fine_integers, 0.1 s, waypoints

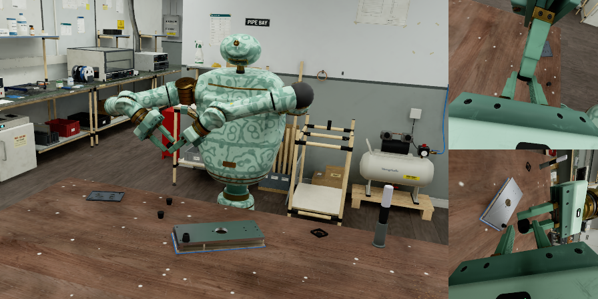R 454 -148 1096, 1 78 -62, -1 62 78, 38. L 454 -124 1082, 2 -74 -68, -100 -3 0, 26. Base. Camera 1757 454 1515, -92 -27 -29, -30 95 5
45446,-14759,109608,-84,28163,13567,3758,45415,-12444,108225,17591,-17109,7714,2572,0,0,0

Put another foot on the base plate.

45420,-14711,109557,-127,28244,13521,1758,45355,-12418,108321,17591,-17109,7714,1980,-4,-21,0
